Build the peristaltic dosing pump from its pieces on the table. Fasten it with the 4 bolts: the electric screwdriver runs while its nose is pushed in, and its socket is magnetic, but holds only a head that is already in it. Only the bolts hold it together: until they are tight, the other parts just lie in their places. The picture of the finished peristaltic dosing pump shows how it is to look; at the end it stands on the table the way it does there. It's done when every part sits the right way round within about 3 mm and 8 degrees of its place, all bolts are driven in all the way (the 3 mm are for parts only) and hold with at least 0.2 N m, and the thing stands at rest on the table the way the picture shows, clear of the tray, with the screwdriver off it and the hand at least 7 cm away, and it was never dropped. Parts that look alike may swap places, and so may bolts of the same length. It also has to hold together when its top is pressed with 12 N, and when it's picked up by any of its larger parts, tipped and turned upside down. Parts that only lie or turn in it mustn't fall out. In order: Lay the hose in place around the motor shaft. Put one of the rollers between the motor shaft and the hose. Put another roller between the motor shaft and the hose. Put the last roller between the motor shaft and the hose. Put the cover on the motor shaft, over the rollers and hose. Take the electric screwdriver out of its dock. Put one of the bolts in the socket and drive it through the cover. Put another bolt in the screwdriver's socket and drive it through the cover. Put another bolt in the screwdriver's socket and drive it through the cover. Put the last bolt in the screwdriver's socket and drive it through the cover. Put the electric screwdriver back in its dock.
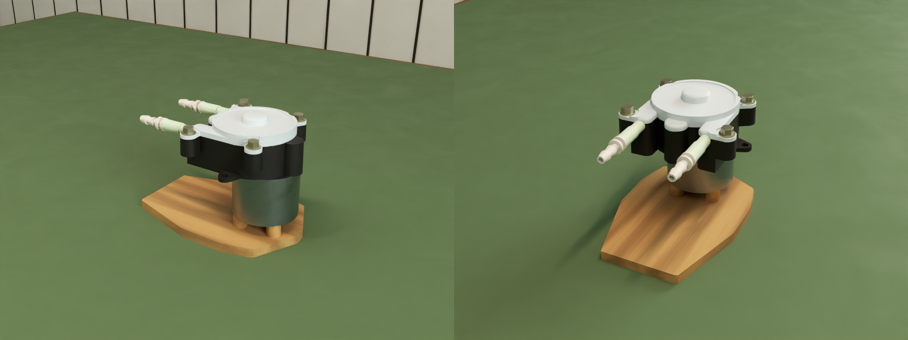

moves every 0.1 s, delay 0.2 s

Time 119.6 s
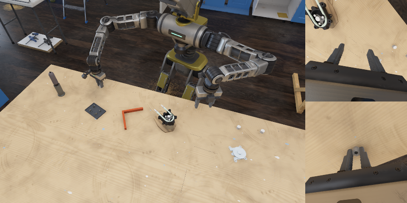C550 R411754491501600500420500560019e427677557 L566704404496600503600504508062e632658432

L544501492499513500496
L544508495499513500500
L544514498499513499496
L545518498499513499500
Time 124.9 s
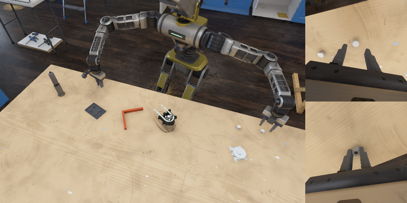C550 R411752491501600500420500560019e427676558 L657744398499600500571500430047e660685470

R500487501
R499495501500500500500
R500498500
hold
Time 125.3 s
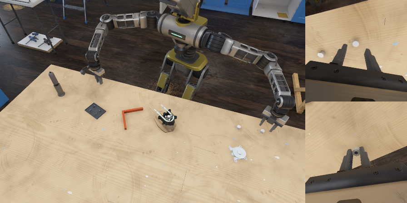C550 R411745491501600500420500560020e427674559 L657744398499600500571500430047e660685470

hold
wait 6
L499499499
L494496496499500500500
L484489489498499501500
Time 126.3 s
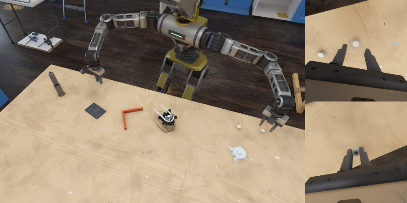C550 R411745491501600500420500560019e427674559 L657744398499600500571500430047e660685470

L470480482497499502500
L456472476496498503500
L442464474496498504500
L429458476496499505500
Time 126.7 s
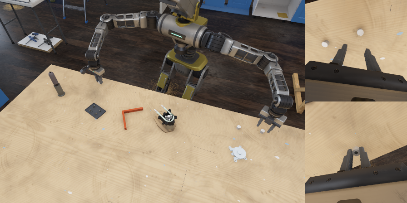C550 R411745491501600500420500560019e427674559 L645736391497600495572499431047e658682465

L418454482497499506500
L409451492498499506500
L404451504499500506500
L403454518501500505500
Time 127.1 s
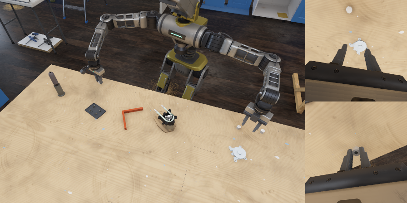C550 R411745491500600500420500560019e427674559 L611717384489599491574502432047e652674451

L406458531503501503500
L413463543504501501500
L424470553504502499500
L437477558504502497500e465474478
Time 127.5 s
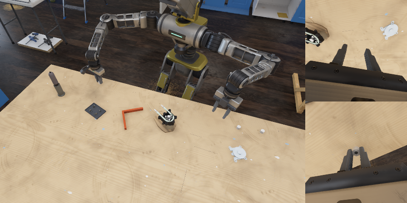C550 R411745491501600500420500560019e427674559 L571698396485599494573507432047e639663436

L450483559504501496500
L462488556503501495500
L473493551503501494500
L483495543502500494500
